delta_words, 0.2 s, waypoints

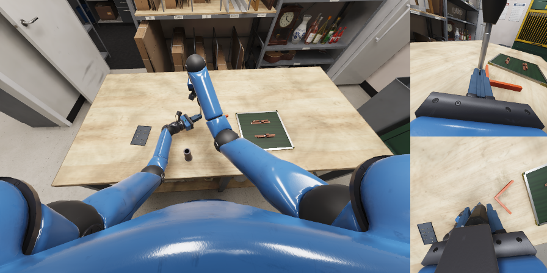R -28 520 581, 4 94 33, 99 0 -12, 37. L -34 691 570, 83 7 55, 55 0 -83, 2. Base. Camera 773, 0 86 52, 100 0 0

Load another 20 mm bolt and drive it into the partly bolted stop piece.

R left 1 down 2 near 2 tipaway 1 close 10 L up 1 near 1 tipaway 0 close 2 B500500500
